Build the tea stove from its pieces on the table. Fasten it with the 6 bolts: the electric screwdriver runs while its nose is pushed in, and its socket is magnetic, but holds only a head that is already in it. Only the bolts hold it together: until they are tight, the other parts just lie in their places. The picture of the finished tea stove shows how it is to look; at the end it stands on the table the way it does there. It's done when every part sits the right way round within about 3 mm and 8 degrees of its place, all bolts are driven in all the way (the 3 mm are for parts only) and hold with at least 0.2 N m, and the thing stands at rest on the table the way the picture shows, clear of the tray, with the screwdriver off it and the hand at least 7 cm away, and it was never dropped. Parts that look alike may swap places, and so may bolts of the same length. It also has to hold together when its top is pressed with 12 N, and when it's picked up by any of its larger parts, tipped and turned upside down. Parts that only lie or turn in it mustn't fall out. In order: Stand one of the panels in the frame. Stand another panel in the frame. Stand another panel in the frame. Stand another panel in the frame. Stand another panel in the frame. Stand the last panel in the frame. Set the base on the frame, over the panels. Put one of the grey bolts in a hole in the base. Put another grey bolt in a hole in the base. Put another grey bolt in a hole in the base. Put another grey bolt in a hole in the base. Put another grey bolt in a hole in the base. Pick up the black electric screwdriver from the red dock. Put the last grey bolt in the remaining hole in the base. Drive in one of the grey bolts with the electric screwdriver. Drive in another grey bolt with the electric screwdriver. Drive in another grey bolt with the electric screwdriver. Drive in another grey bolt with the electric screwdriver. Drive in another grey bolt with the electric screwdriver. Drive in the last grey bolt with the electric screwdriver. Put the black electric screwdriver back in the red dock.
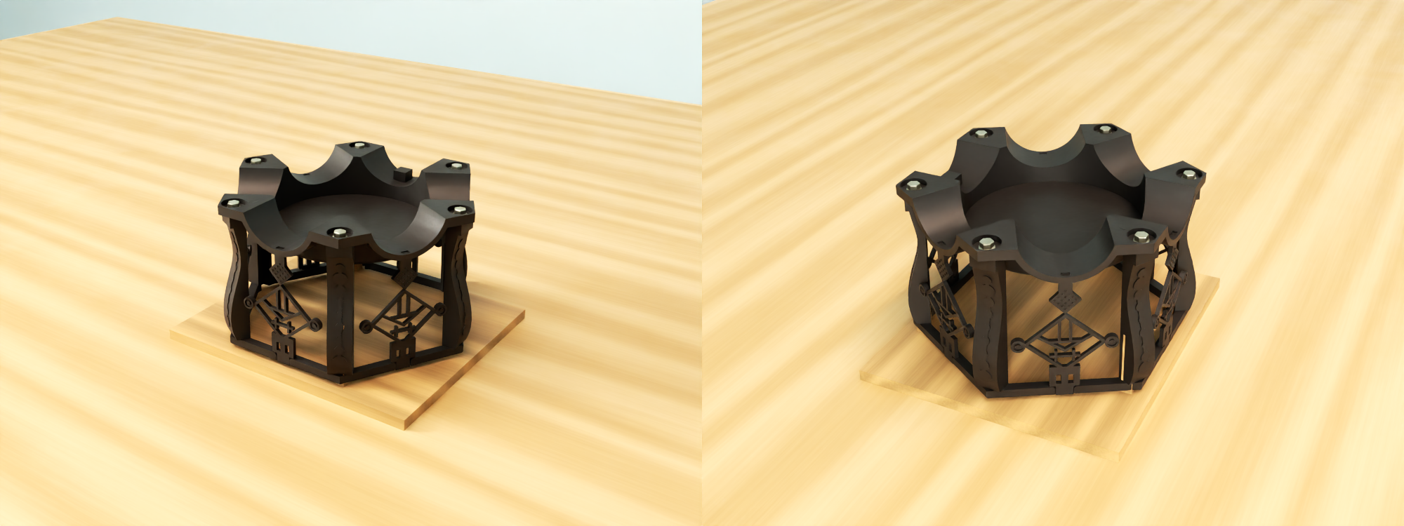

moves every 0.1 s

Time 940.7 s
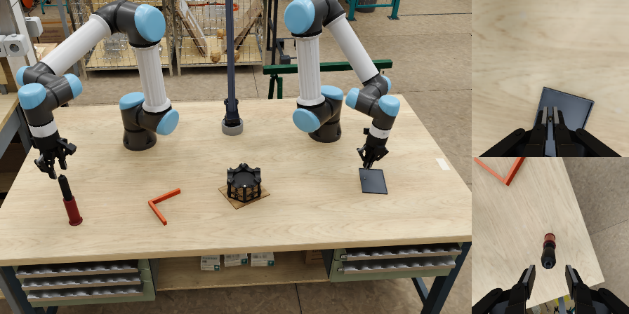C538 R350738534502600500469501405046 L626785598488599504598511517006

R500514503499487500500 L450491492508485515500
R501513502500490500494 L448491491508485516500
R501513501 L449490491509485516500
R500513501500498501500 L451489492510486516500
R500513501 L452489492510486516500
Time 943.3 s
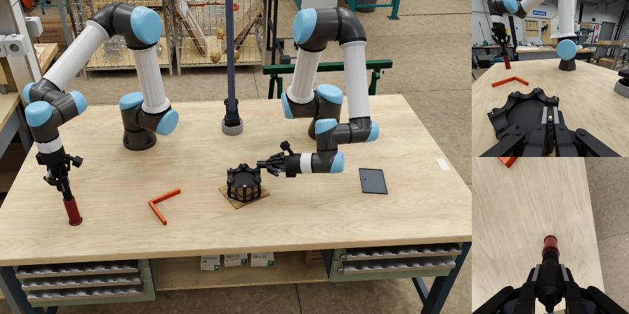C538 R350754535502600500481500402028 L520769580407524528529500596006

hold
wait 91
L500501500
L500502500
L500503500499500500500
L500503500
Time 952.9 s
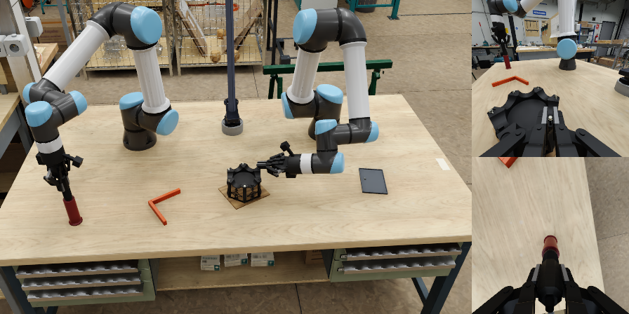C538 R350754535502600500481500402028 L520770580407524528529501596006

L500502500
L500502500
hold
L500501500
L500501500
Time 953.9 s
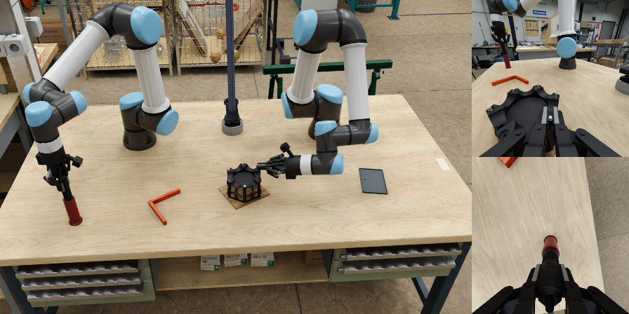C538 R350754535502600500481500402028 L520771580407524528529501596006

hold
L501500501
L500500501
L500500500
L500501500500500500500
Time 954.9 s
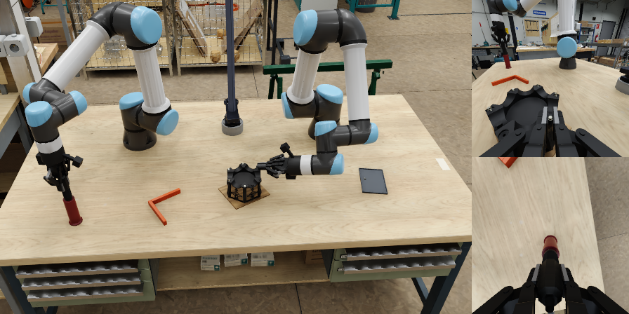C538 R350754535502600500481500402028 L520771580407524528529501596006

hold
hold
hold
hold
hold
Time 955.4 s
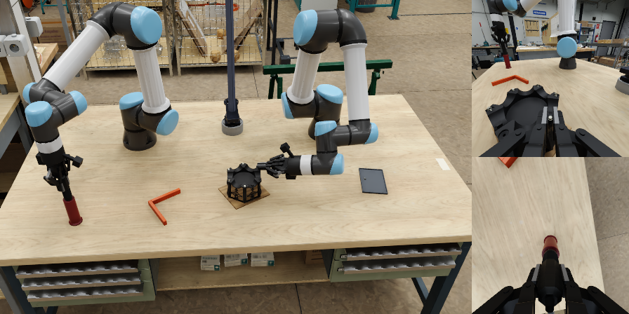C538 R350754535502600500481500402028 L520771580407524528529501596006

hold
hold
hold
hold
hold
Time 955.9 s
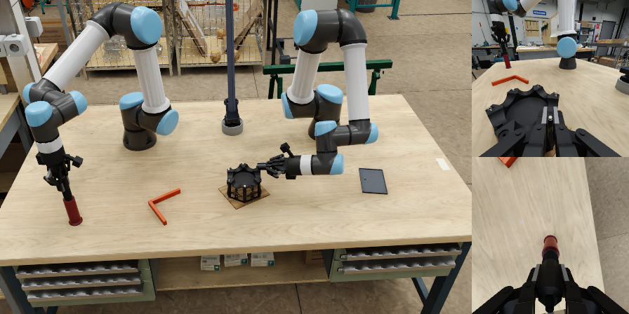C538 R350754535502600500481500402028 L520771580407524528529501596006

hold
hold
hold
hold
hold
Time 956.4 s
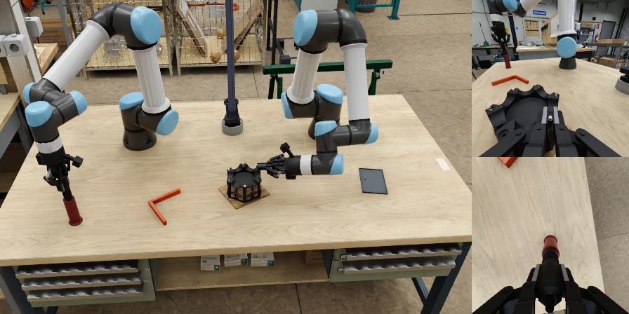C538 R350754535502600500481500402028 L520771580407524528529501596006

hold
hold
hold
hold
hold
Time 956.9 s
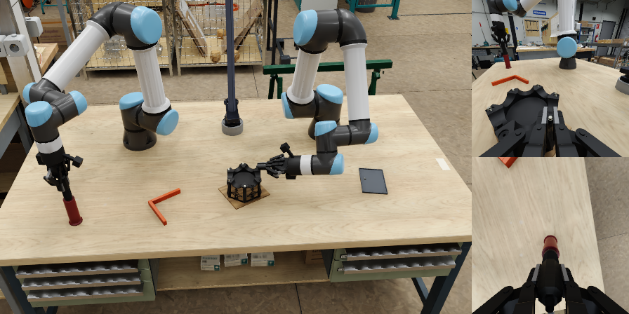C538 R350754535502600500481500402028 L520771580407524528529501596006

hold
hold
hold
hold
hold
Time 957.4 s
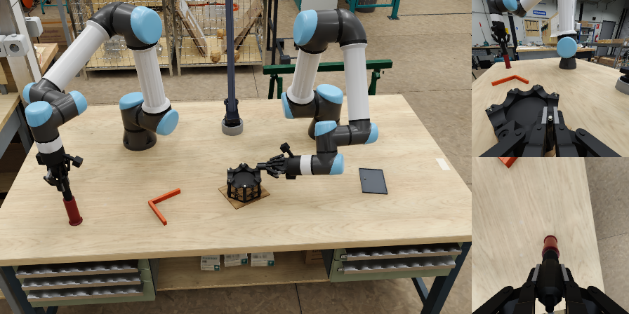C538 R350754535502600500481500402028 L520771580407524528529501596006

hold
hold
hold
hold
hold
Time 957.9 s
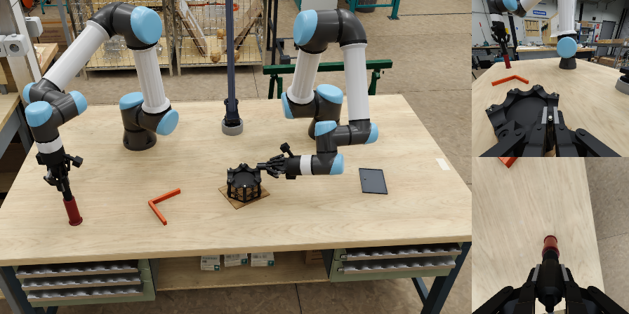C538 R350754535502600500481500402028 L520771580407524528529501596006

hold
hold
hold
hold
hold
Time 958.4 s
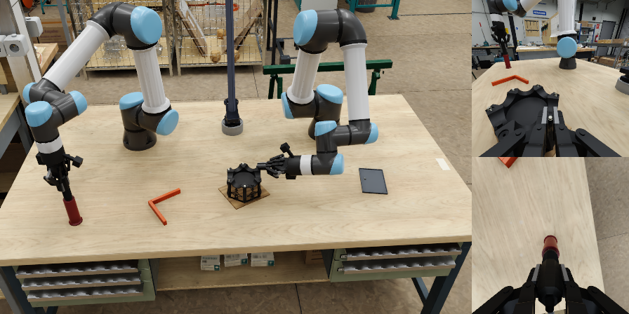C538 R350754535502600500481500402028 L520771580407524528529501596006

hold
hold
hold
hold
hold
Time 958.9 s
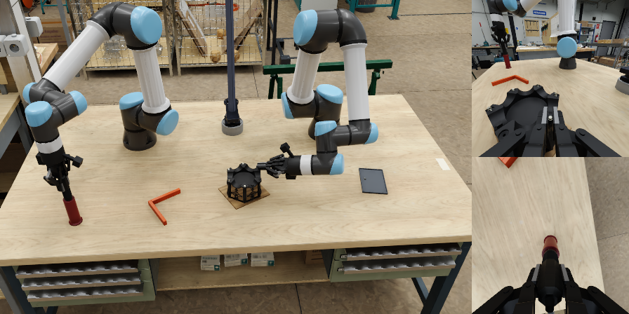C538 R350754535502600500481500402028 L520771580407524528529501596006

hold
hold
hold
hold
hold
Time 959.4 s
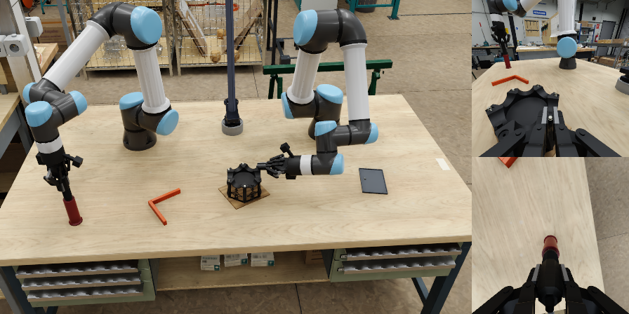C538 R350754535502600500481500402028 L520771580407524528529501596006

hold
hold
hold
hold
hold
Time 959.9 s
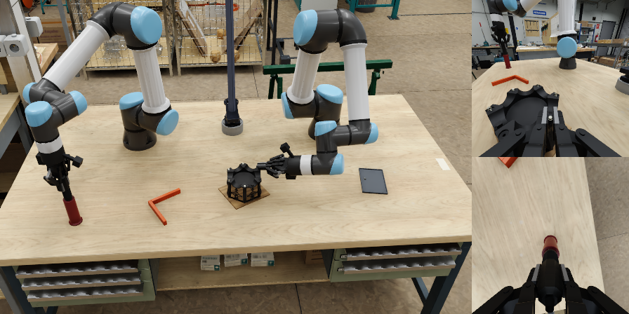C538 R350754535502600500481500402028 L520771580407524528529501596006

hold
L500500500500500500507
hold
hold
hold
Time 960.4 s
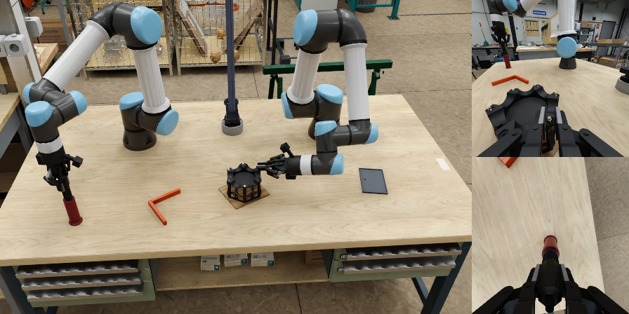C538 R350754535502600500481500402028 L520771580407524528529501596013

hold
L500496500
L500489500
L506483500502499497500
L516481501506498493500
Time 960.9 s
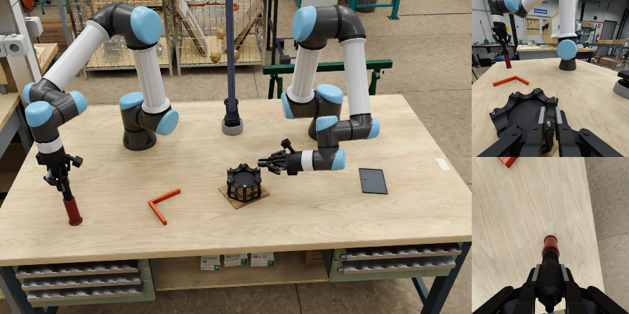C538 R350754535502600500481500402028 L521767580407525527528500596013

L529482502511495486500
L540484503515493480500
L546488504517491477500
L548492504518489476500
L549497504517487475500
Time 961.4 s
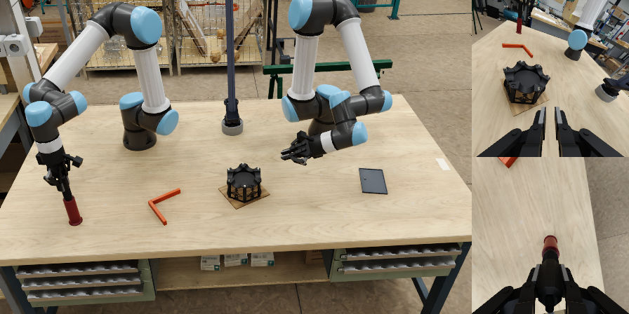C538 R350754535502600500481500402028 L542759582417550524507467594013

L550504504516486476500
L551510505515484476500
L551515505514483476500
L551517504513481476500
L551517503512480476500
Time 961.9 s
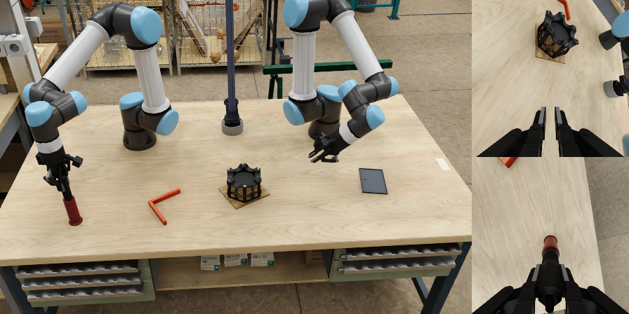C538 R350754535502600500481500402028 L572766584440578517456449574013

L551516503510479476500
L552517503508478477500
L552516503507477477500
L551515504506476477500
L551514503503475478500
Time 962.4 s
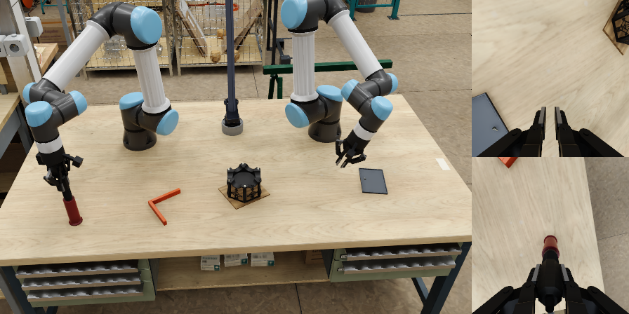C538 R350754535502600500481500402028 L600774586469595509413468538013

L551515503501475479500
L549515503500475480500
L545514502499477481500
L535516502498482485500
L523518503498488490500
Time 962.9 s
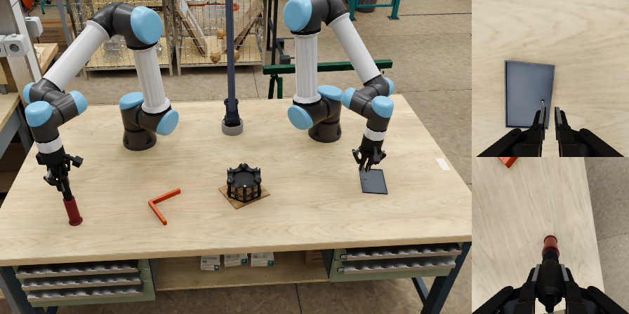C538 R350754535502600500481500402028 L623782587496600501400496500013

L513516503499494494500
L505512502
L502507501
L500503500
hold
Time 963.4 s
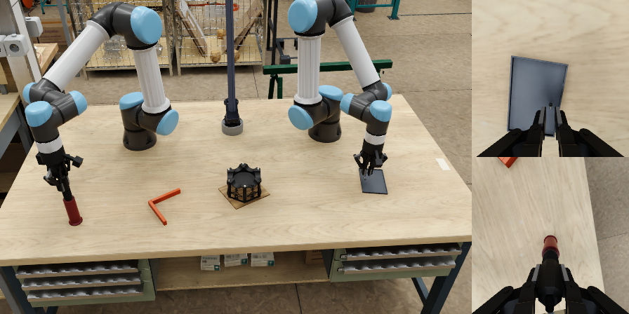C538 R350754535502600500481500402028 L625786588500600500400500497013

L500500500
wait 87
L500500500500500500505
L500500500500505500500
L500500500500512500500
L500500500500520500500
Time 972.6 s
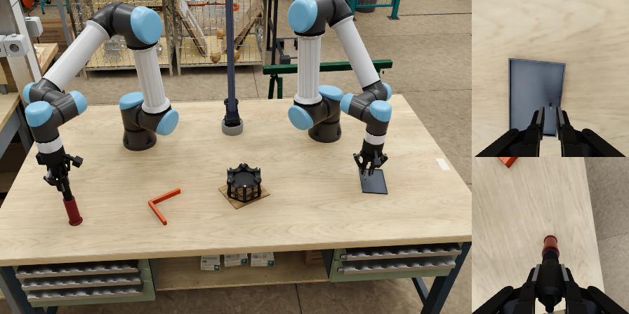C538 R350754535502600500481500402028 L625786588500600500400500505018

L500500500500526500500
L500500500500530500500
L500500501500533500500
L500500501500534500500
L500500501500533500500
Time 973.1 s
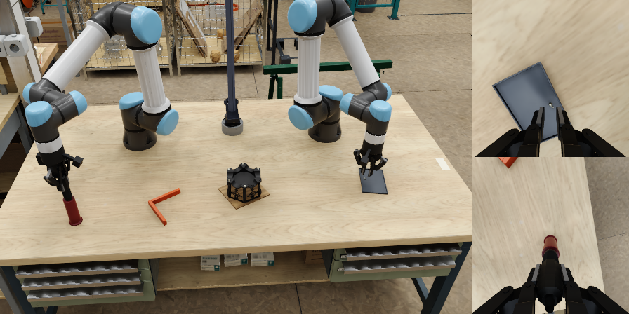C538 R350754535502600500481500402028 L625787588500600500419500559018

L500500500500533500500
L500500500500534500500
L500500500500534500500
L500500500500533500500
L500500500500533500500
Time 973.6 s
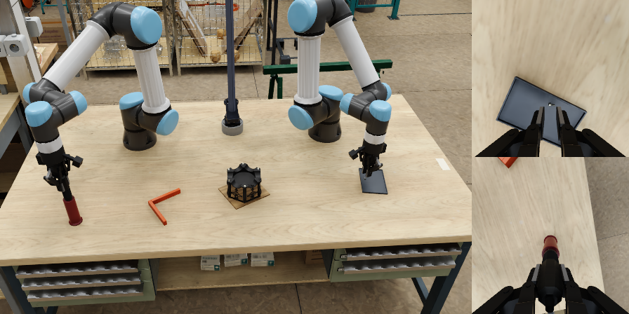C538 R350754535502600500481500402028 L625787588500600500471500596018

L500500500500533500500
L500500500500534500500
L500500500500534500500
L500500500500534500500
L500500500500533500500
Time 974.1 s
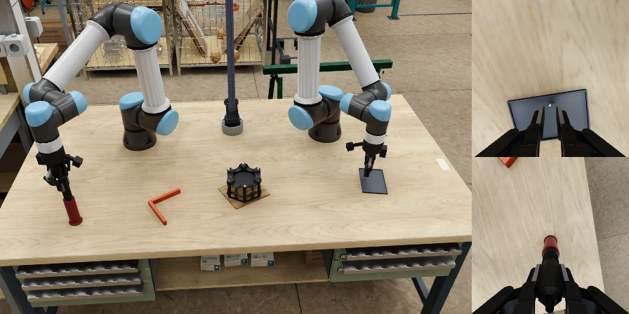C538 R350754535502600500481500402028 L625787588500600500534500594018

L500500500500533500500
L500500501500533500500
L500500501500533500500
L500500500500534500500
L500500500500534500500
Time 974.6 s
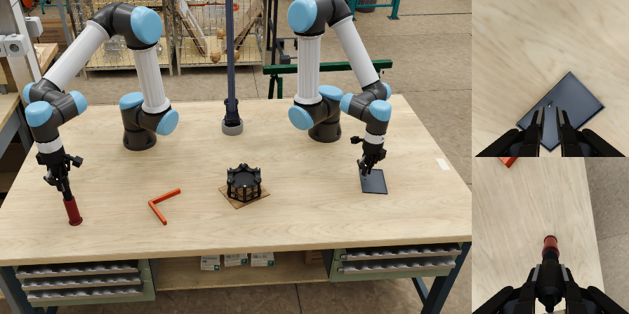C538 R350754535502600500481500402028 L625787589500600500579500561018

L500500500500534500500
L500500500500533500500
L500500500500533500500
L500500500500533500500
L500500500500534499500
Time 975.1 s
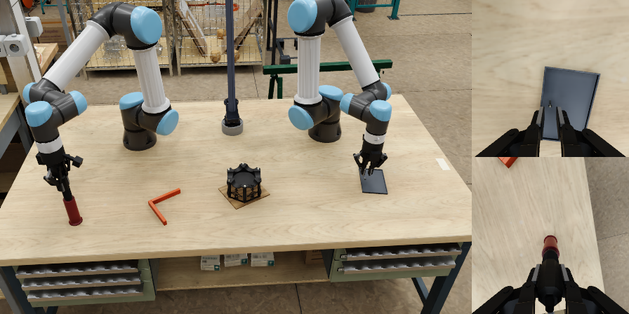C538 R350754535502600500481500402028 L625787589499600500600501495018

L500500500500534499500
L500499501500533500500
L500499501500533500500
L500500500500533500500
L500501500500534500500
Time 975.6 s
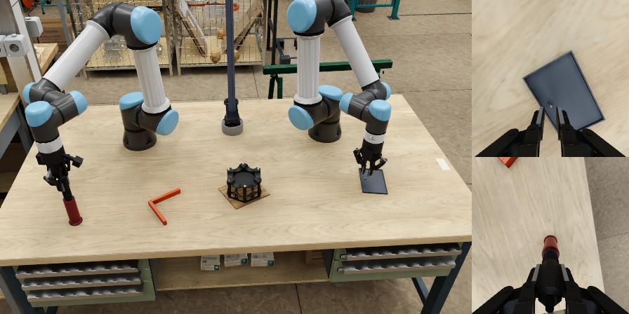C538 R350754535502600500481500402028 L625786589500600500581500441018

L500500500500534500500
L499500501500533500500
L499500501500533500500
L500500500500533500500
L501500500500532500500
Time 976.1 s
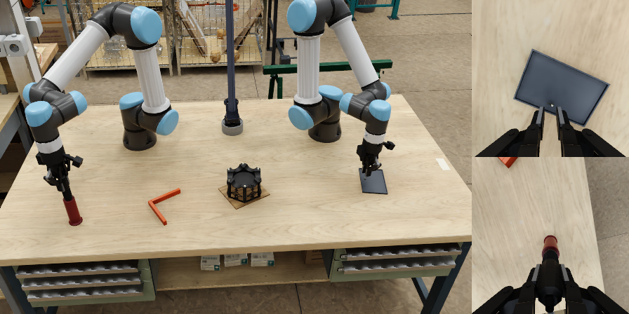C538 R350754535502600500481500402028 L625786589500600500523500403018

L500500500500527500500
L500500500500522500500
L500500500500517500500
L500500501500512500500
L500500500500506500500
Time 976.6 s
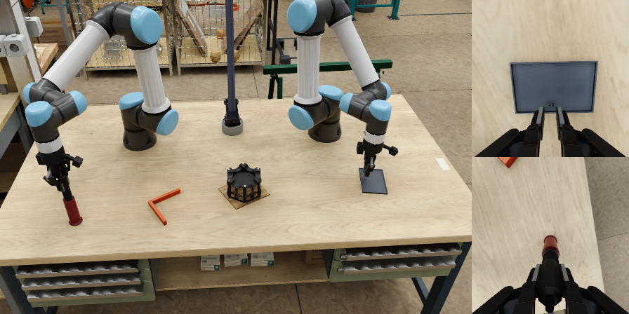C538 R350754535502600500481500402028 L625787589500600500484500401018

L500500500500502500500
hold
hold
hold
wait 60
L500502500
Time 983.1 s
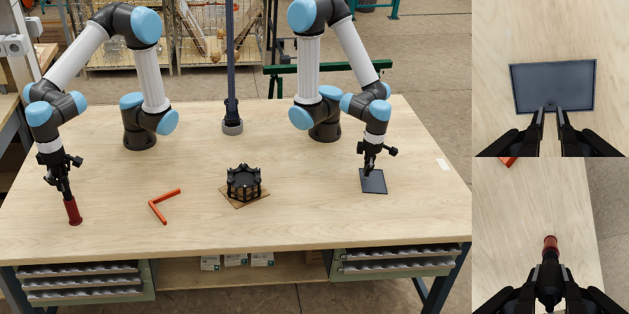C538 R350754535502600500481500402028 L625787589500600500482500402018

L500505500
L500506500500499500500
L500505500
L500505500
L500506500500499500500
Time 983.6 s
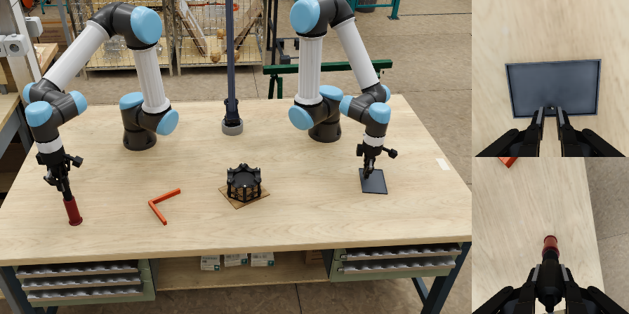C538 R350754535502600500481500402028 L625790589500600500483500401018

L500506500
L499505500
L500503500
L500502500
L500502500
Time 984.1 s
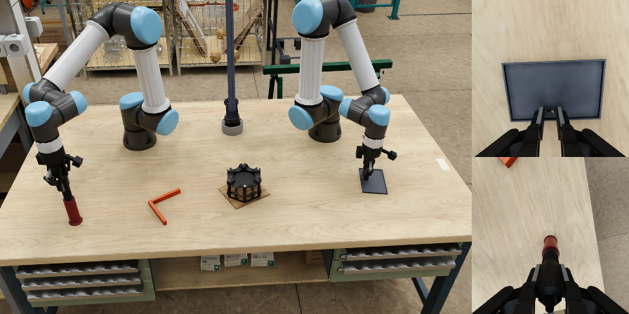C538 R350754535502600500481500402028 L625792589500600500484500401018

L500503500
L500503500
L500503500
L500502500
L500502500
